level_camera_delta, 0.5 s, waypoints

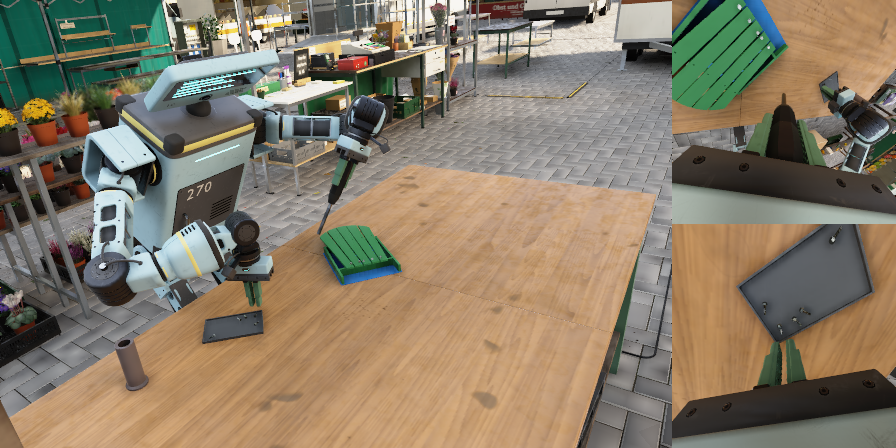R -271 687 1072, 0 100 0, -99 0 14, 8. L -30 463 1299, -46 85 -25, -47 -47 -74, 33. Base. Camera 1484, -4 41 91, 100 9 0

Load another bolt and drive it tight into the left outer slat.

R498506485500499500502 L500499500500500500467 B500500500
